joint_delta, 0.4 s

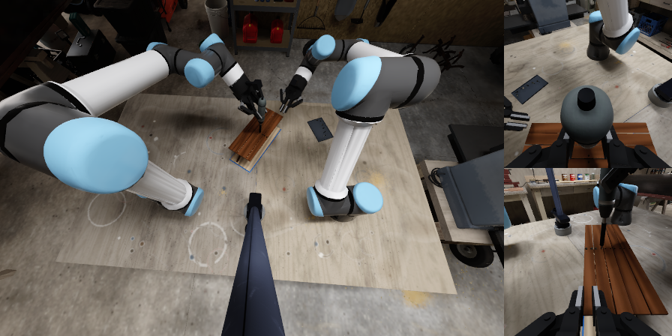R joints 6 31 83 58 59 20, 496 -116 175, -75 44 -49, 51 86 0, 10. L joints 17 -1 109 95 45 -109, 377 5 279, -36 -64 -69, -87 50 -1, 31. Camera -103 4 839, 37 3 -93, 7 -100 0

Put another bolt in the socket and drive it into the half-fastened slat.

R516485561556486513500 L500501502503500500479
